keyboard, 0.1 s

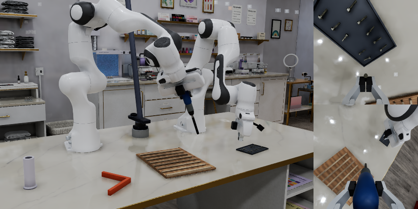R 132 205 1409, 40 82 42, 91 -29 -29, 35. L 429 445 1569, -10 100 -2, -1 -2 -100, 2. Camera 509, 0 17 98, 100 -1 0

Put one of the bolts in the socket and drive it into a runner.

R> x34 L> a8 r1 s6 i1 q8 j2
